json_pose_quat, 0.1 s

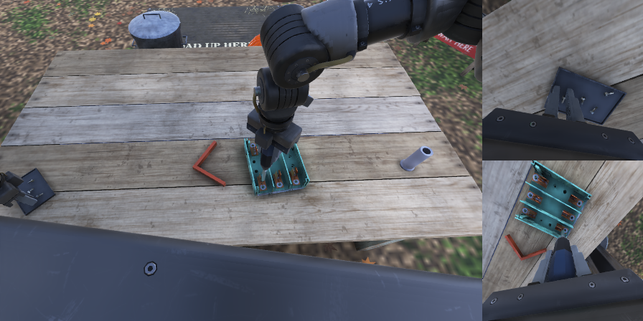R 418 -24 222, 0 0 -100, -55 -84 0, 33. L 271 706 28, 0 0 -100, 45 89 0, 13. Base. Head 7 60. Camera 117 9 693, 49 6 -87, 12 -99 0
{"right": {"position": [0.418, -0.024, 0.222], "rotation": [0.002, 0.959, -0.285, -0.001], "gripper": 0.033}, "left": {"position": [0.271, 0.706, 0.028], "rotation": [0.002, -0.233, -0.972, -0.001], "gripper": 0.013}, "base": [0.000, 0.000, 0.000], "head": [0.122, 1.049]}

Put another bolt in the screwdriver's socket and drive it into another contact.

{"right": {"position": [0.419, -0.024, 0.218], "gripper": 0.000}}
